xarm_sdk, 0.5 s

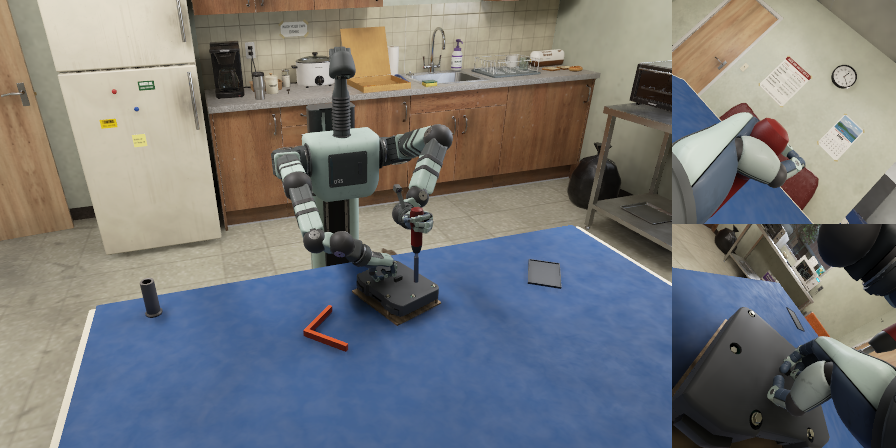R 595 -23 825, 0 24 -97, -1 97 24, 0, tips 15 30 91, 16 49 92, 5 37 62, -8 34 55. L 692 9 1052, 67 -70 23, -69 -71 -13, 0, tips 17 -23 103, 16 -30 99, 5 -38 69, -9 -35 65. Base. Camera 1744 -461 1615, -87 22 -44, 26 97 -3
right.set_servo_cartesian([594.6, -22.6, 825.1, 166.2, -0.1, -179.5])
right.set_gripper_position(4)
right.move_thumb(14.8, 29.8, 90.8)
right.move_index(15.5, 48.9, 91.7)
right.move_middle(5.4, 36.8, 62.0)
right.move_ring(-8.4, 33.8, 55.3)
left.set_servo_cartesian([691.7, 8.9, 1051.8, -29.8, -74.4, 164.6])
left.set_gripper_position(0)
left.move_thumb(16.5, -22.7, 102.6)
left.move_index(16.5, -29.6, 99.5)
left.move_middle(4.6, -38.2, 68.7)
left.move_ring(-9.1, -34.5, 65.4)
base.move(0.0, 0.0, 0.0)

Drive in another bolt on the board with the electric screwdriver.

right.set_servo_cartesian([594.5, -23.6, 825.0, 166.2, -0.1, -179.5])
right.set_gripper_position(5)
right.move_thumb(15.0, 29.8, 90.8)
right.move_index(15.5, 49.0, 91.8)
right.move_middle(5.3, 37.3, 61.4)
right.move_ring(-8.4, 33.8, 55.4)
left.set_servo_cartesian([702.9, -70.5, 1050.8, -30.2, -74.6, 165.0])
left.set_gripper_position(5)
left.move_thumb(17.3, -43.7, 96.4)
left.move_index(21.4, -9.1, 82.8)
left.move_middle(5.2, -36.5, 61.3)
left.move_ring(-8.6, -33.5, 55.3)
base.move(0.1, 0.0, 0.0)
